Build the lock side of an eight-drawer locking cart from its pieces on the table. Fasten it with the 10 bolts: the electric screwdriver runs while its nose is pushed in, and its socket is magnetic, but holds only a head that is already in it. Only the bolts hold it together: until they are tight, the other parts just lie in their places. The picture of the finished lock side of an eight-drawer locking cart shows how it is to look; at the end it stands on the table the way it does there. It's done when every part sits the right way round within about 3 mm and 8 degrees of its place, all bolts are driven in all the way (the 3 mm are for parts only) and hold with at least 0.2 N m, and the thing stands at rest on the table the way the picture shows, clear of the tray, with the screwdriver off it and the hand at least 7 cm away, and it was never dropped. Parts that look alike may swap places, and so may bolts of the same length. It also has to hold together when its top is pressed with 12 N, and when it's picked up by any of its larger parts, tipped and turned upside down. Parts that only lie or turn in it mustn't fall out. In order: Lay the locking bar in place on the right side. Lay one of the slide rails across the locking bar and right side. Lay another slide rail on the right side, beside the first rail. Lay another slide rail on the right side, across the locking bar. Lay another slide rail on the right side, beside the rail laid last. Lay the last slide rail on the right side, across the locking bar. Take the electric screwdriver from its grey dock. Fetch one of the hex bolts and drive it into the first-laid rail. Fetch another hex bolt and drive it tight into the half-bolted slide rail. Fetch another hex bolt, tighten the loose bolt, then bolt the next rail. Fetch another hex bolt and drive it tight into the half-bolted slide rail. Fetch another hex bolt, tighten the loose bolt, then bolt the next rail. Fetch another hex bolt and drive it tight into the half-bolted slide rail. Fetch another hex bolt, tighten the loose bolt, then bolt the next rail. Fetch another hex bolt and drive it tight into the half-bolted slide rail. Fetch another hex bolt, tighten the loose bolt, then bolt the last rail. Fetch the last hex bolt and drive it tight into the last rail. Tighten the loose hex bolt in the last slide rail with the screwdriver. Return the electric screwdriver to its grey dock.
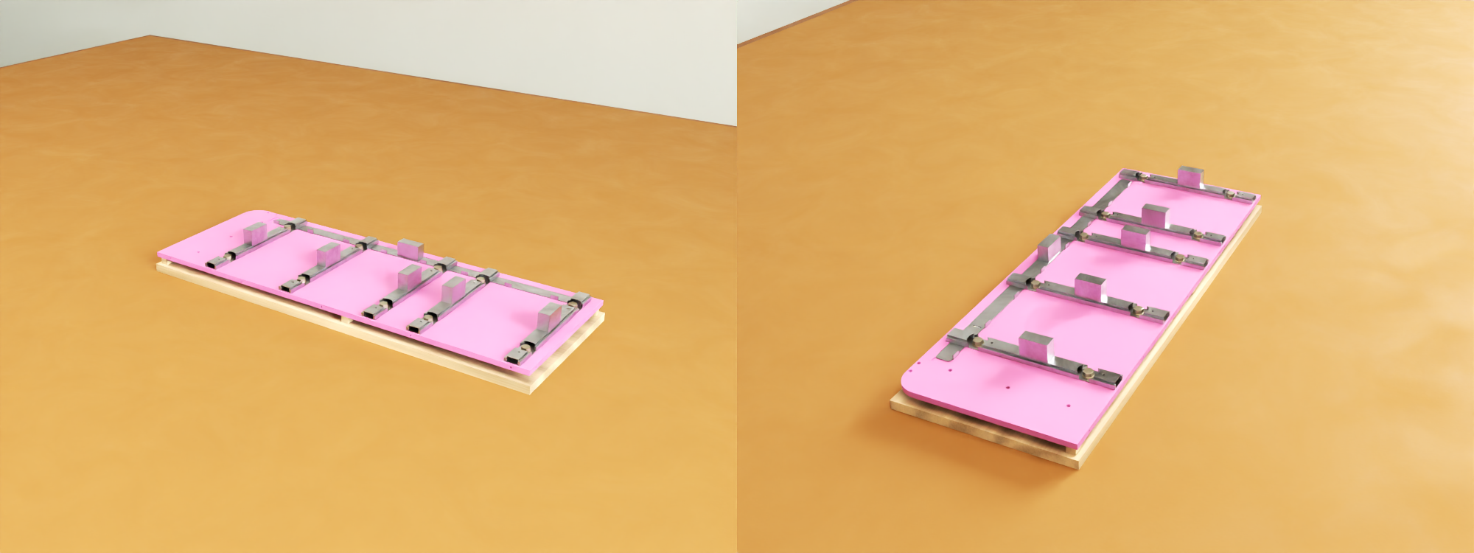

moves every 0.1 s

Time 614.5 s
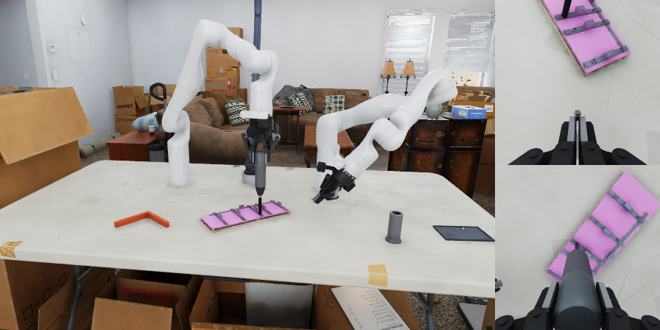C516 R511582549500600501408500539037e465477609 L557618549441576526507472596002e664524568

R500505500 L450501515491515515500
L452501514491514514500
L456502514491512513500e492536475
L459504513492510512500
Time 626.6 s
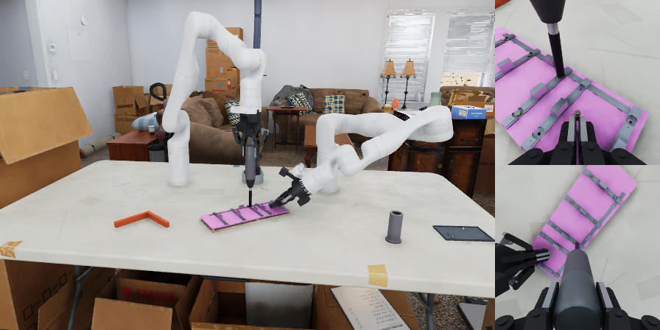C516 R503580564500600501408500539037e456469620 L522628562427561532540500592002e653551545

hold
hold
hold
hold
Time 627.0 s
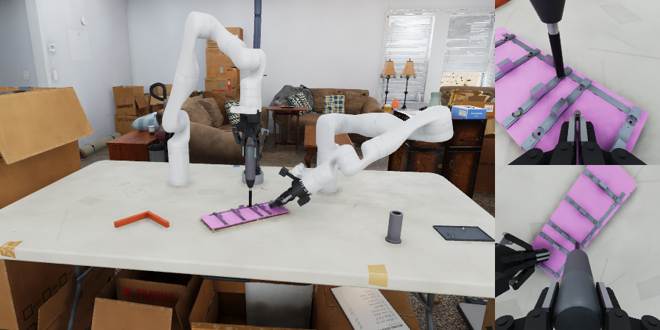C516 R503580564500600501408500539037e456469620 L522628562427561532540500592002e653551545

hold
hold
hold
hold
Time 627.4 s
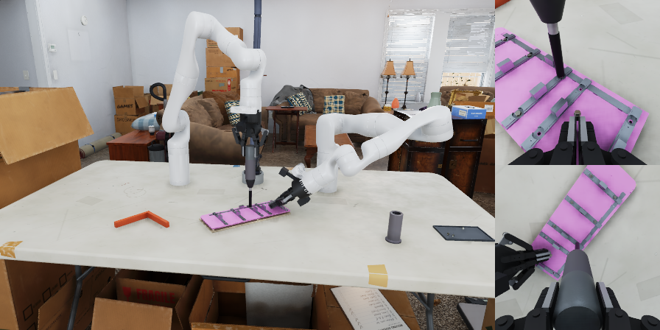C516 R503580564500600501408500539037e456469620 L522628562427561532540500592002e653551545

hold
hold
hold
hold
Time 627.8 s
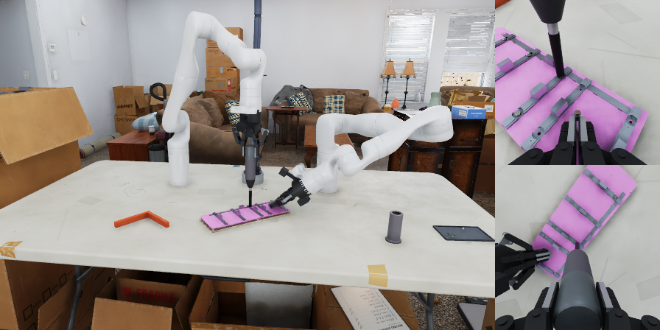C516 R503580564500600501408500539037e456469620 L522628562427561532540500592002e653551545

R500500500
R499502500
R499504500
R499505500
